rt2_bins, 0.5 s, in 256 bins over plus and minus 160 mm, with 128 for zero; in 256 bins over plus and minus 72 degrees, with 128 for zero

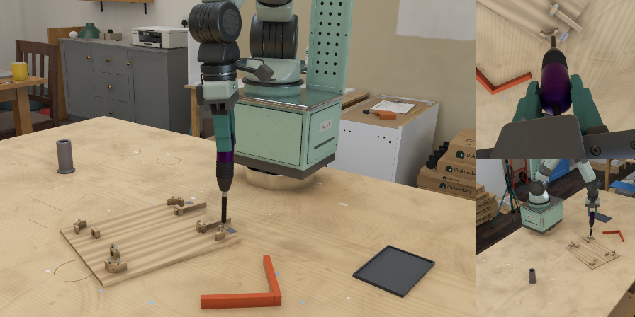R 371 91 211, -5 9 -99, -90 -43 0, 34. Camera 1094 614 485, -78 -53 -33, -57 82 2

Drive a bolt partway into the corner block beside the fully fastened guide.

0 128 127 127 128 128 128 255
